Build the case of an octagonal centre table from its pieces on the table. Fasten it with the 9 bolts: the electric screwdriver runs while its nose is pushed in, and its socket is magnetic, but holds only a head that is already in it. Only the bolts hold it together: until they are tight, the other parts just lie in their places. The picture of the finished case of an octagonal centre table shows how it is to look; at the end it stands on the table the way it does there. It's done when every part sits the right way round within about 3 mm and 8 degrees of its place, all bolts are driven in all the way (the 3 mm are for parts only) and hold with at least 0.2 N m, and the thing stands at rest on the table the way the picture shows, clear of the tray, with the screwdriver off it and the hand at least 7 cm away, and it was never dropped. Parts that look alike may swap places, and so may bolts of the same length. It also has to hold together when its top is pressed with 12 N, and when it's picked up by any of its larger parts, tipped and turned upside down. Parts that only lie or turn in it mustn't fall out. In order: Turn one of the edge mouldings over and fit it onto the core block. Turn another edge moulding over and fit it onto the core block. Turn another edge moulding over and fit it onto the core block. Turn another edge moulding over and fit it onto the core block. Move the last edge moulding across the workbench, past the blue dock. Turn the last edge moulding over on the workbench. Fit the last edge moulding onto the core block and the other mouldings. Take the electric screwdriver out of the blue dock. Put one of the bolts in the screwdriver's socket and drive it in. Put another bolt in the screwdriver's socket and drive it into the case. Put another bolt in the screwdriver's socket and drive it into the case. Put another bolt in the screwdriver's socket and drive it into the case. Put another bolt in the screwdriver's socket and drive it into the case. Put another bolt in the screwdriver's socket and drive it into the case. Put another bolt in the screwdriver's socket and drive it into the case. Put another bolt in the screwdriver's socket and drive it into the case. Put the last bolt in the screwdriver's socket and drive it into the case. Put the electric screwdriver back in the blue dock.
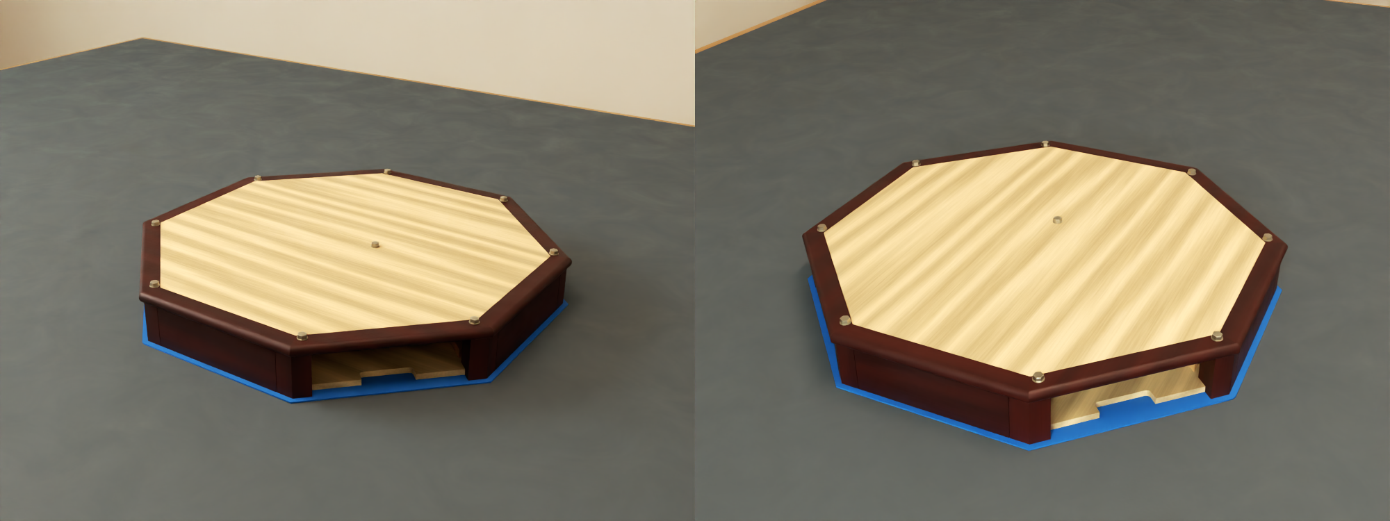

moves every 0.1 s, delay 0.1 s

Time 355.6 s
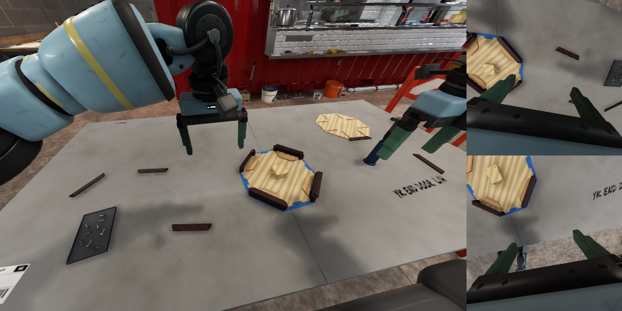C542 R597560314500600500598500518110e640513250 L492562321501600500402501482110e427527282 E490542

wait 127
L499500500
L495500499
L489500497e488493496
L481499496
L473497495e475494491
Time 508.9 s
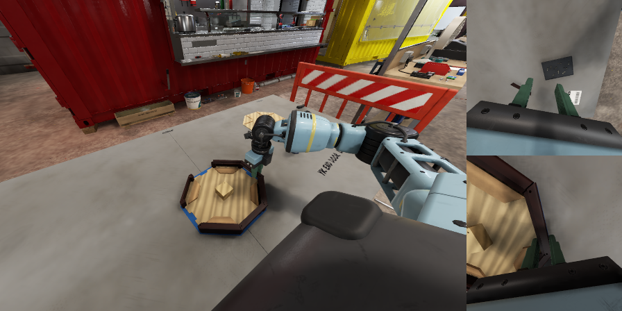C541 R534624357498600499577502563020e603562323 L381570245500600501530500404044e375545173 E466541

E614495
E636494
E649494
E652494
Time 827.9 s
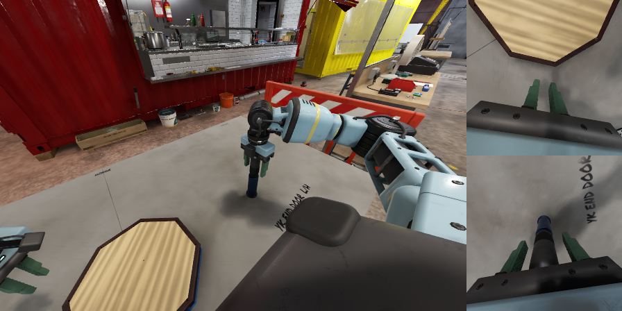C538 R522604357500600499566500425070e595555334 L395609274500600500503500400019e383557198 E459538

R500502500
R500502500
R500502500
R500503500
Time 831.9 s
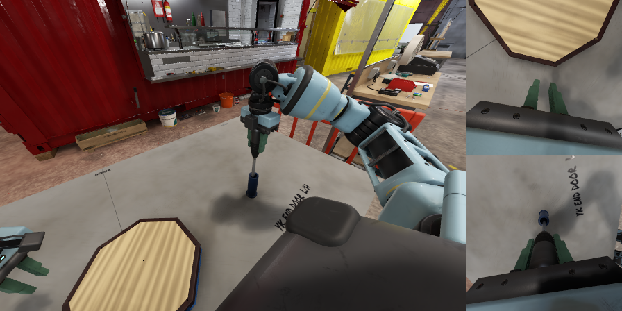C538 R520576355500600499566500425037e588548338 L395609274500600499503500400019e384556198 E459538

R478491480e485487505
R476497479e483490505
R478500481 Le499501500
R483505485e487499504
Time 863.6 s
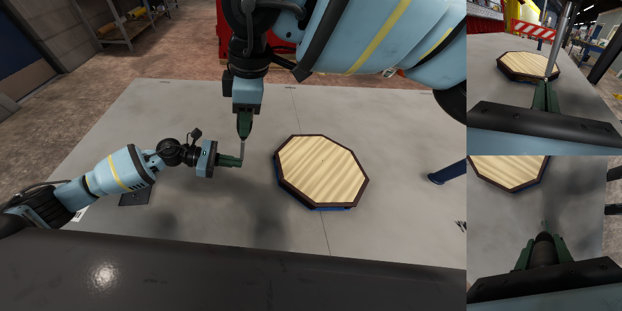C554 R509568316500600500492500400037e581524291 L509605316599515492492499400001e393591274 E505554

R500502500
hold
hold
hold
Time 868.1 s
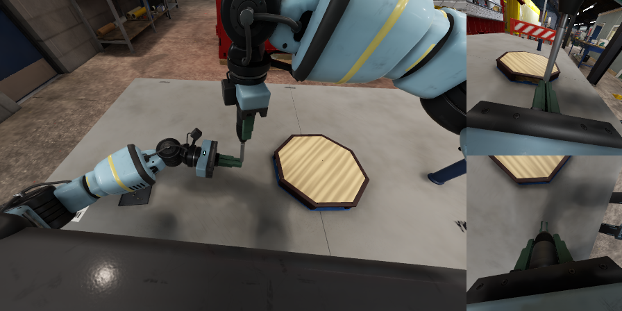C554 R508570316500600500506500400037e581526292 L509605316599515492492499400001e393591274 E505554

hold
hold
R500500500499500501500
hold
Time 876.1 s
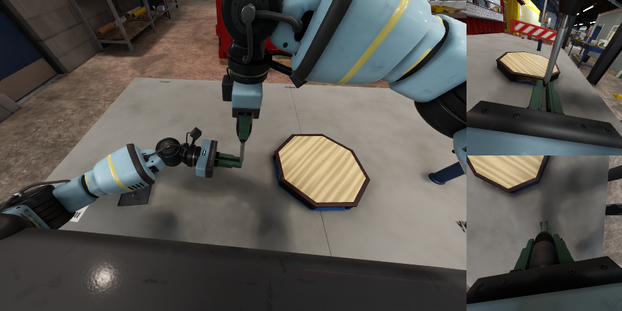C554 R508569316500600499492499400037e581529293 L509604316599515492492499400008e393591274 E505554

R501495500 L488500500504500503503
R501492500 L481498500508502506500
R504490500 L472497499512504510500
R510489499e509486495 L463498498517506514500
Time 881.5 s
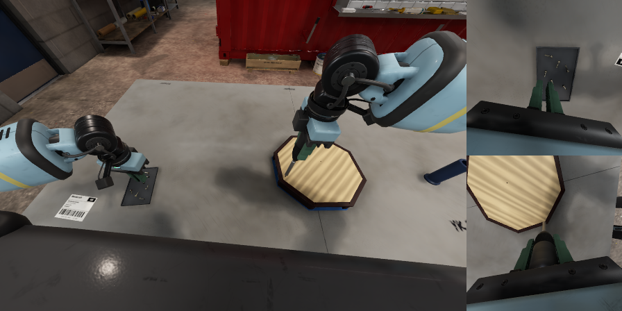C554 R547586313500600500492500400037e615540278 L424622311500600500401500513008e365559261 E505554

hold
hold
hold
hold
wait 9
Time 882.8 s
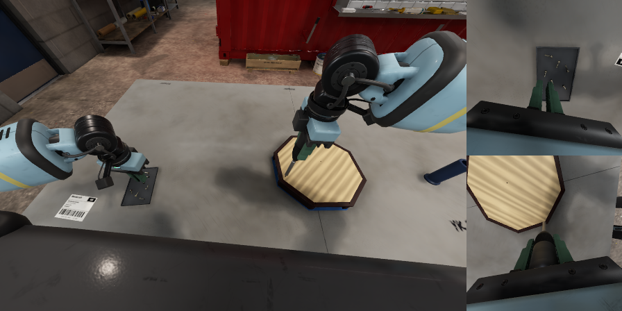C554 R547586313500600500492500400037e615540278 L424622311500600500401500513008e365559261 E505554

hold
hold
hold
hold
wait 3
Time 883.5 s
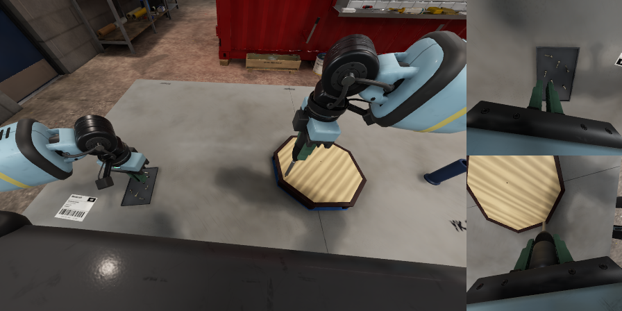C554 R547586313500600500492500400037e615540278 L424622311500600500401500513008e365559261 E505554

hold
hold
hold
hold
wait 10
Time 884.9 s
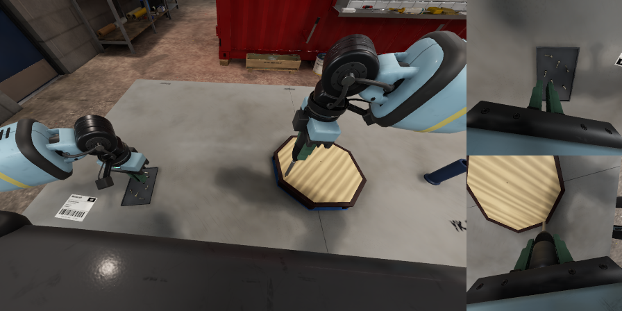C554 R547586313500600500492500400037e615540278 L424622311500600500401500513008e365559261 E505554

hold
hold
hold
hold
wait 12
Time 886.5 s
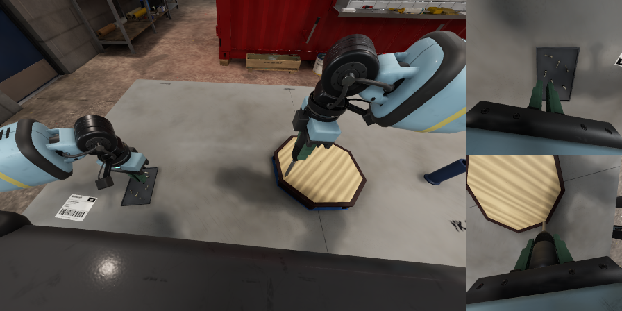C554 R547586313500600500492500400037e615540278 L424622311500600500401500513008e365559261 E505554

hold
hold
hold
hold
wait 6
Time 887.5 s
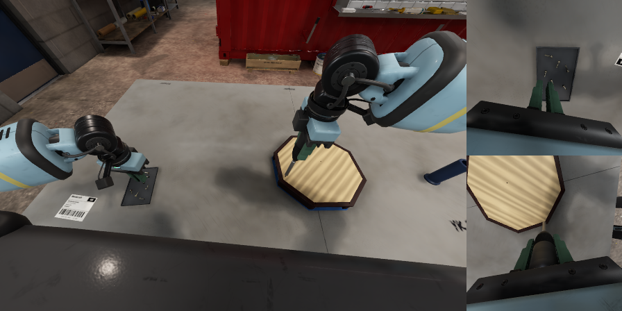C554 R547586313500600500492500400037e615540278 L424622311500600500401500513008e365559261 E505554

hold
L500501500
R499501499 L500507500
R497504499 L499514500
R496506500 L499520500
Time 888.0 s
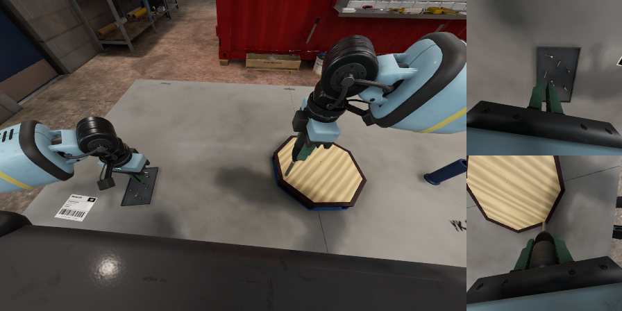C554 R546587313500600500491500400037e615540278 L424625311500600500401500513008e366560261 E505554

R497506500 L499523500
R498506500 L499520500
R499504500 L500513501
R500502500 L500508500
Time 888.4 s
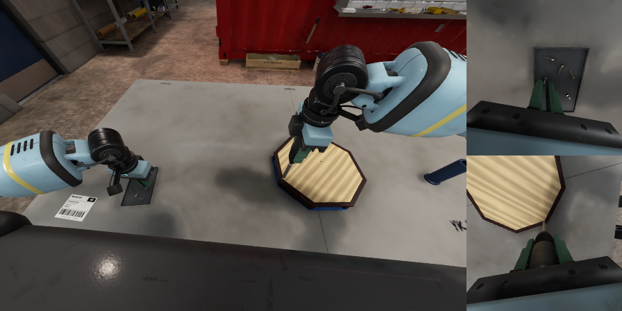C554 R546590313500600500492500400037e614541279 L424634311500600500401500513008e367563261 E505554

R500501500 L500504500
hold
hold
L500500500500500500491
hold
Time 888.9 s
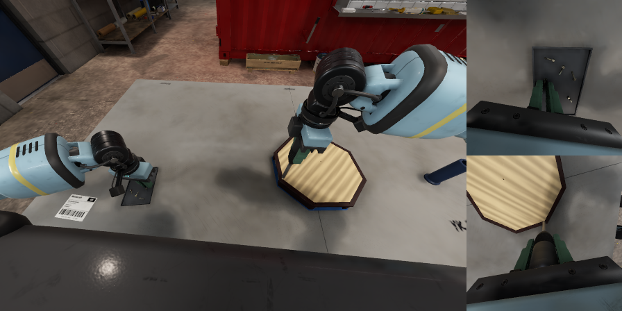C554 R546591313500600500492500400037e614542279 L424635311500600500401500513008e367563261 E505554

hold
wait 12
R500499500
R500500500
R500501500
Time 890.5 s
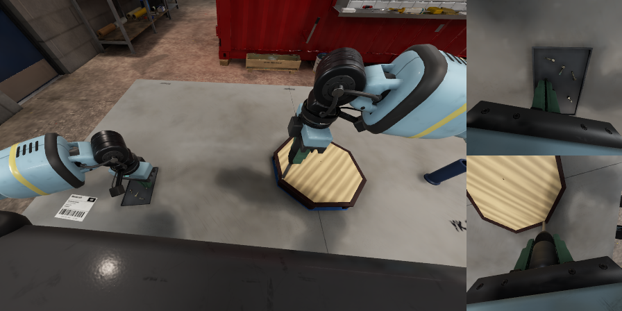C554 R546591313500600500492500400037e614542279 L424635311500600500401500513001e367563261 E505554

R500502500
R500503499
R500502499
R500501500
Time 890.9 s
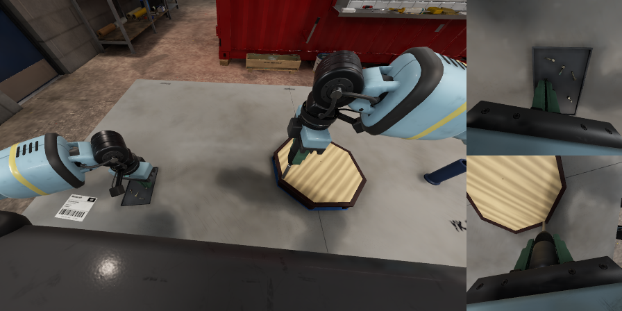C554 R545592313500600500492500400037e615543279 L424635311500600500401500513001e367563261 E505554

hold
R500500500
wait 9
R500501500
R500503500
hold
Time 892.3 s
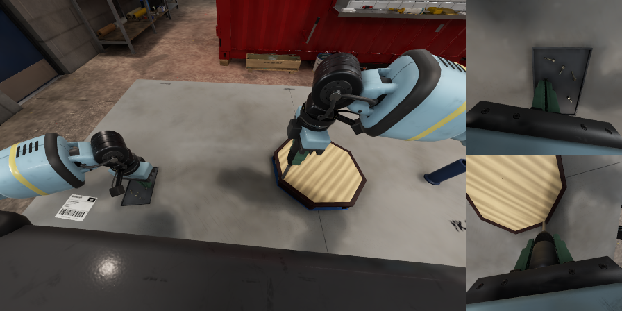C554 R546593313500600500492500400037e614543279 L424635311500600500401500513001e367563261 E505554

R500504499
hold
R501504500
hold
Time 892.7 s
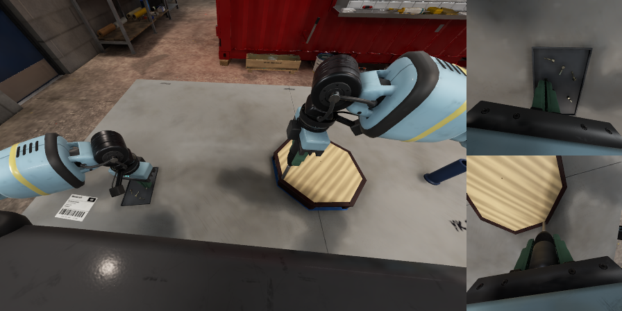C554 R546593313500600500492501400037e615543279 L424635311500600500401500513001e367563261 E505554

hold
R500504500
hold
R500504500
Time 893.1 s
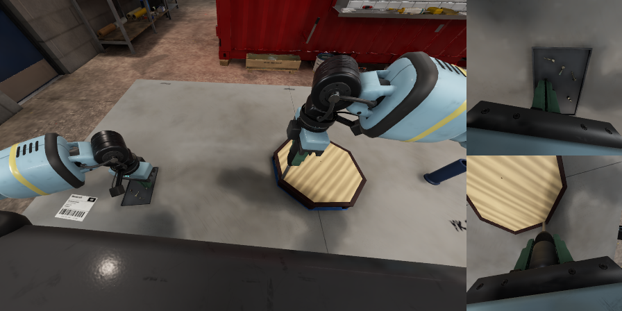C554 R546593313500600500492500400037e615543279 L424635311500600500401500513001e367563261 E505554

R500504499
hold
R500504499
R501505499
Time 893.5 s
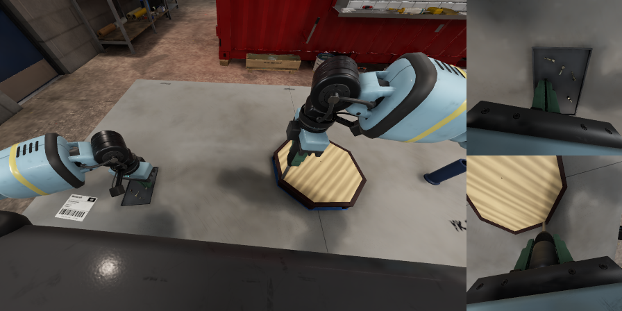C554 R545594313500600501492501400037e615543279 L424635311500600500401500513001e367563261 E505554

hold
R501504500
hold
hold
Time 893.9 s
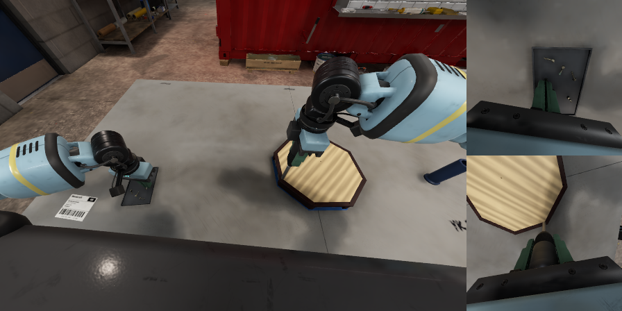C554 R546594313500600501492500400037e615544279 L424635311500600500401500513001e367563261 E505554

R500504500
R500505500
hold
hold
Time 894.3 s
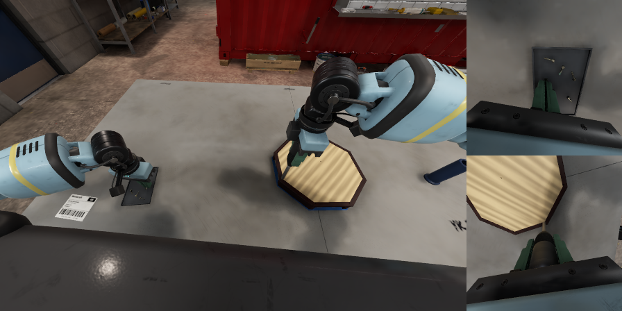C554 R546594313500600500492500400037e615544279 L424635311500600500401500513001e367563261 E505554

hold
hold
hold
R500505499
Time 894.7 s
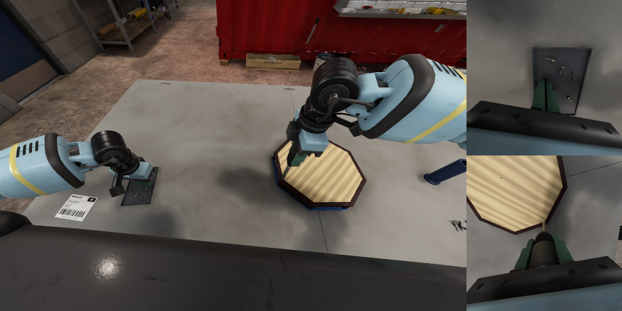C554 R546594313500600500492500400037e615544279 L424635311500600500401500513001e367563261 E505554

hold
hold
R501504500
hold
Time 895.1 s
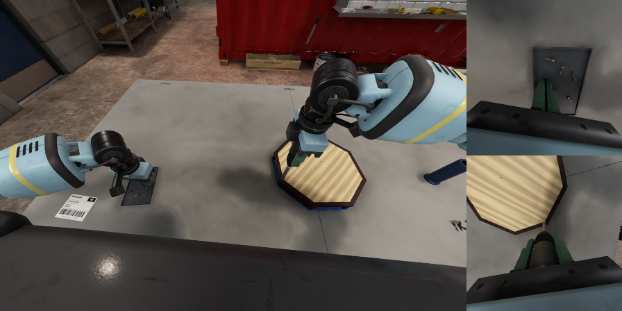C554 R546594313500600501492501400037e615544279 L424635311500600500401500513001e367563261 E505554

R500505500
hold
hold
hold
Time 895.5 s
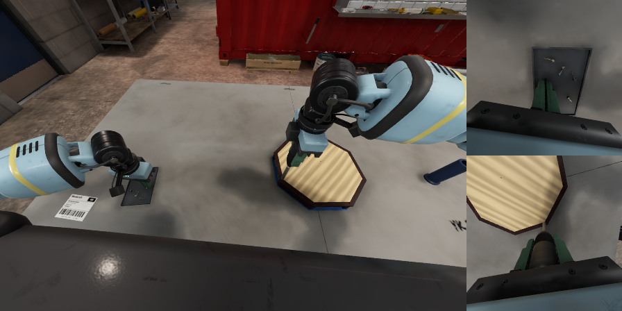C554 R545595313500600500492500400037e614544279 L424635311500600500401500513001e367563261 E505554

hold
hold
hold
hold
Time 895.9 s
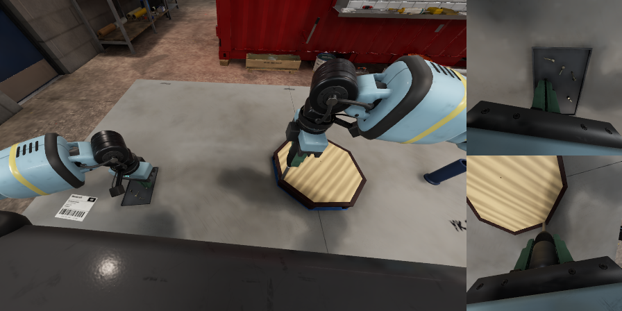C554 R545595313500600500492500400037e614544279 L424635311500600500401500513001e367563261 E505554

R501505500
hold
hold
hold
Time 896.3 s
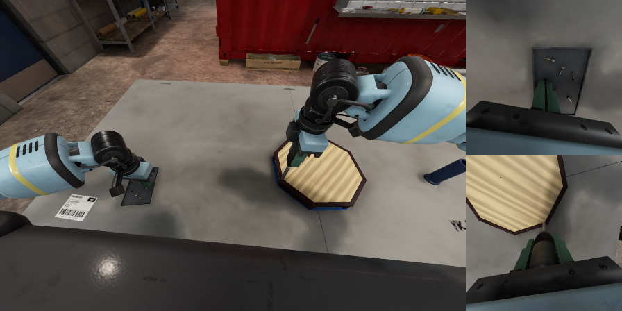C554 R546595313500600500492500400037e615544279 L424635311500600500401500513001e367563261 E505554

hold
Re491557499
hold
hold
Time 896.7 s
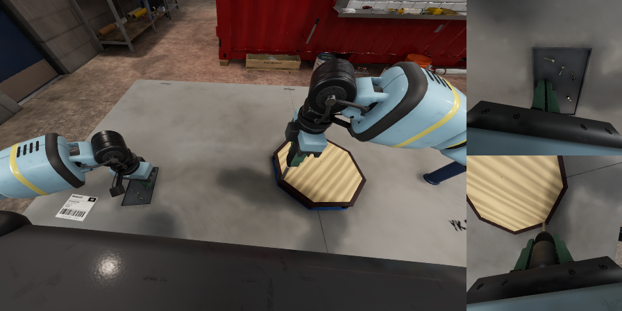C554 R545595313501600501492501400037e612557279 L424635311500600500401500513001e367563262 E505554

hold
hold
hold
hold
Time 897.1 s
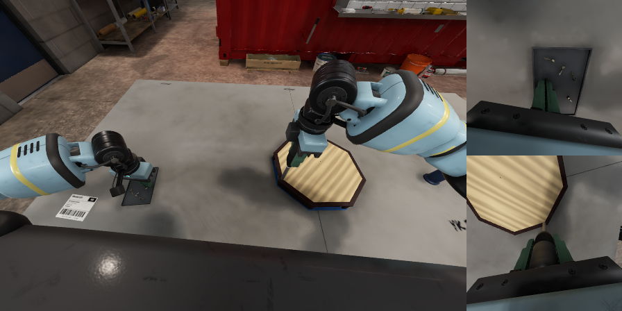C554 R546595314500600500492500400037e612558279 L424635311500600500401500513001e367563262 E505554

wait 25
R500504499
Re501498500 L501498501500500499500
R500503499 L503495501500499499500
R501500499e502493500 L508490500499495496500
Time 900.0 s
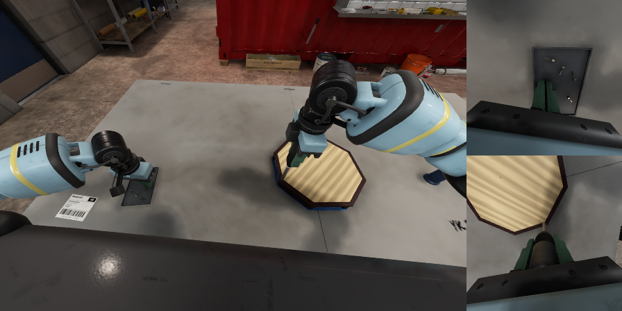C554 R546595313500600500492501400037e613557279 L424634311501600500401501513001e367563261 E505554

R501498500e503489500 L514486501498492493500
R501495500 L521482502497487489500
R500490499e501487502 L529479501496483485500
R499481499e500478503 L538478501494479481500
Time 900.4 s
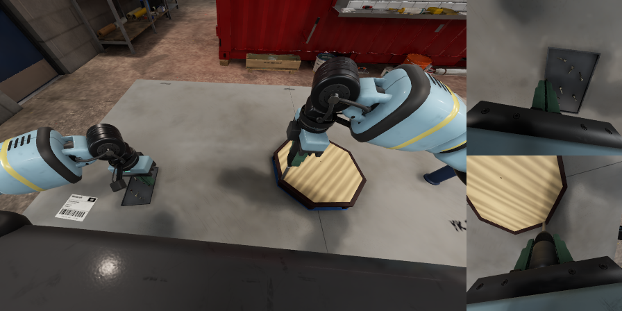C554 R546593313500600500492500400037e613552279 L431627311514599498401514497001e367562262 E505554

R496475499 L545480501491476479500
R490473500e493474506 L549482502488475478500
R486472501e489472508 L551485503487475478500
R481468502e484473510 L552486504485477478500
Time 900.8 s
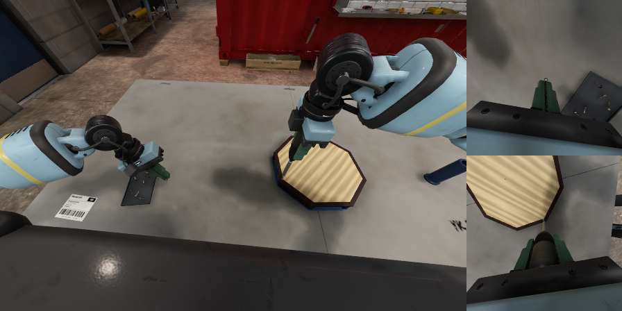C554 R543583313500600500492500400037e610541282 L452618313545589495418539458001e369565265 E505554

R477468502e481470510 L553489503483478477500
R472471503 L553490504481479478500e514518510
R468475504 L551491503479481478500
R465482505e469477510 L550491504478483478500
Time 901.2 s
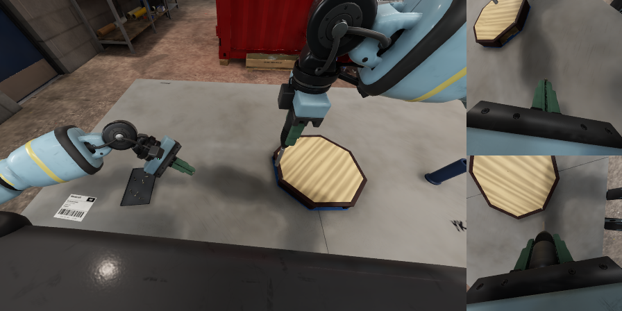C554 R532570314500600500492500400037e600530287 L475613315574567493452544424001e376573270 E505554

R463489504e469478509 L549493504476485479500e522529508
R465493504 L548493504476487480500
R469501503 L546497501476490480500
R475497503502500501500 L538492504480492483500
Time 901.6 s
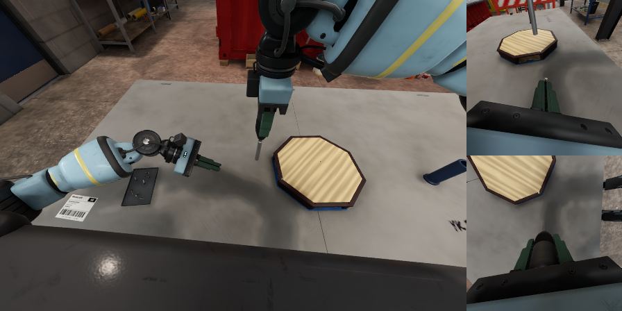C554 R516566316501600500492500400037e586524291 L496610316593537491482522404001e387587272 E505554

R482504501 L530498501483494486500
R490504501 L521498501488496490500
R495503501 L514499500492498494500
L508499500496499497500
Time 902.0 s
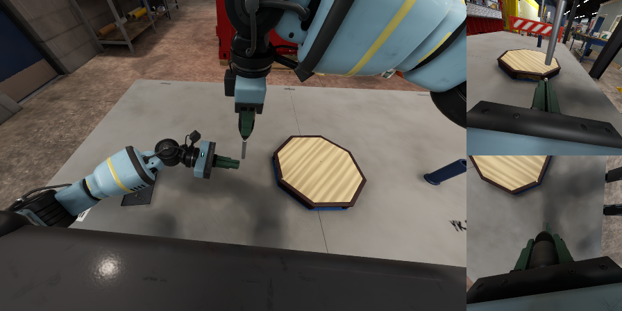C554 R509567317500600501492501400037e581525292 L508608317598517492492502400001e395595272 E505554

hold
hold
L499500500500500500500
hold
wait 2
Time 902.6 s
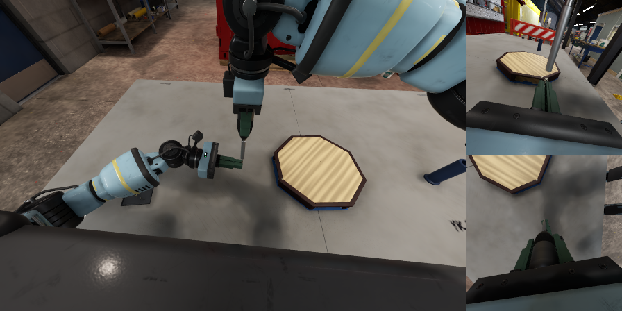C554 R509568317500600501492501400037e581525292 L509608317599515493493499400001e395596272 E505554

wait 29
R500501500
R500505499
R500508499
R501507499
R501505499
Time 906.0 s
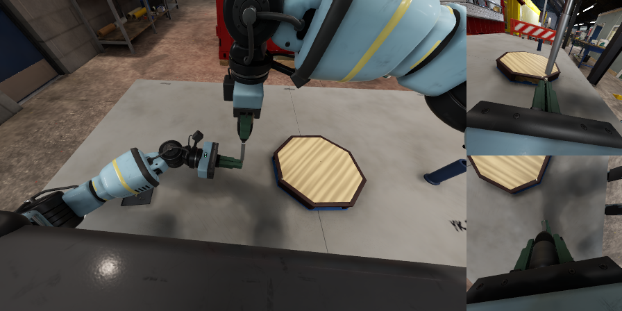C554 R509570317500600501492501400037e582527292 L509608317599515493493499400001e395596272 E505554

R500503499
hold
R500500500
R500500500
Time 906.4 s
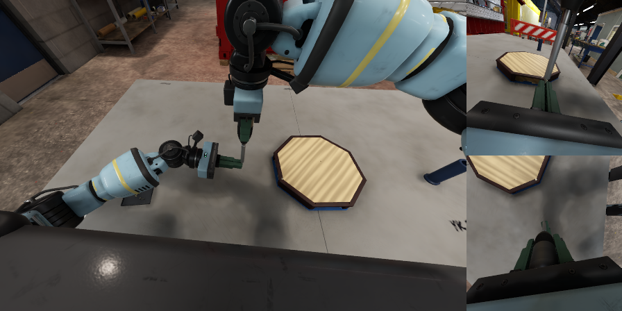C554 R509572317500600501492501400037e582527293 L509608317599515493493499400001e395596272 E505554

hold
hold
hold
R500499500
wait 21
R500500500
R499501500
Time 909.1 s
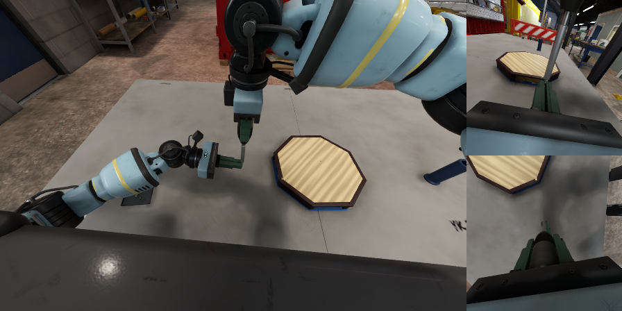C554 R509572317500600501492501400037e582528293 L509608317599515493493499400001e395596272 E505554

R499501500
R499501501
hold
R500500500500504500500
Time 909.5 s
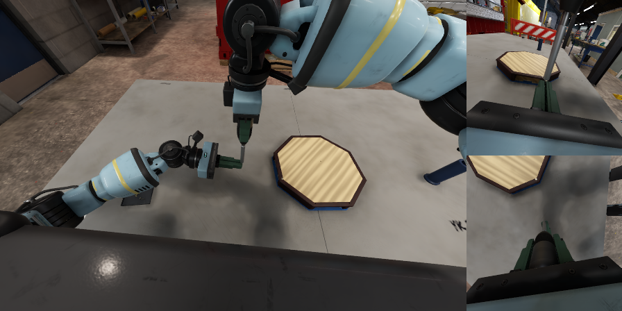C554 R509573317500600501492501400037e582528293 L509609317599515493493499400001e395596272 E505554

R500499499500518500500
R500500499500531500500
R500499499500537500500
R501499500500529500500
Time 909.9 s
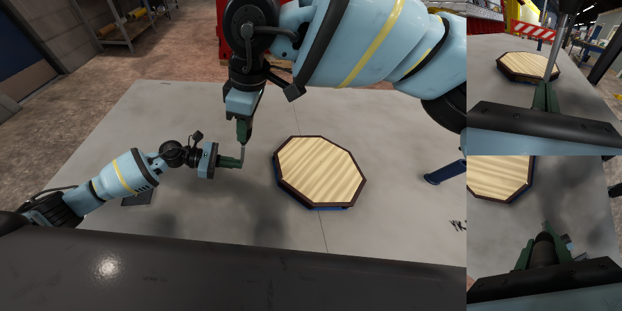C554 R509573317500600501453501412037e582527293 L509608317599515492492499400001e396596272 E505554

R501500500500499500500
R500500499500473500500
R500500499500463500500
R500500500500461500500
